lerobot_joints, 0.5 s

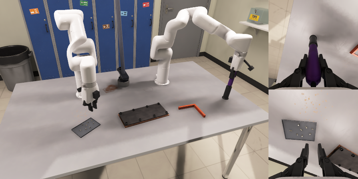R joints 5 -16 0 152 0 45 -32, 400 -304 130, 0 1 -100, -59 81 0, 24. L joints 9 18 -60 108 18 64 -33, 421 697 205, 0 0 -100, 42 -91 0, 30. Camera 1318 -363 816, -80 28 -54, 32 95 2
{"right_j1.pos": 4.6, "right_j2.pos": -16.5, "right_j3.pos": -0.2, "right_j4.pos": 151.5, "right_j5.pos": -0.1, "right_j6.pos": 44.7, "right_j7.pos": -31.8, "right_grip.pos": 27, "left_j1.pos": 8.6, "left_j2.pos": 18.1, "left_j3.pos": -59.9, "left_j4.pos": 108.1, "left_j5.pos": 17.7, "left_j6.pos": 64.1, "left_j7.pos": -32.9, "left_grip.pos": 34}

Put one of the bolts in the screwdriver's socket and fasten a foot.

{"right_j1.pos": 6.1, "right_j2.pos": -11.7, "right_j3.pos": -6.8, "right_j4.pos": 149.8, "right_j5.pos": 4.1, "right_j6.pos": 42.7, "right_j7.pos": -54.9, "right_grip.pos": 11, "left_j1.pos": 8.6, "left_j2.pos": 18.1, "left_j3.pos": -59.9, "left_j4.pos": 108.1, "left_j5.pos": 17.7, "left_j6.pos": 64.0, "left_j7.pos": -32.9, "left_grip.pos": 0}
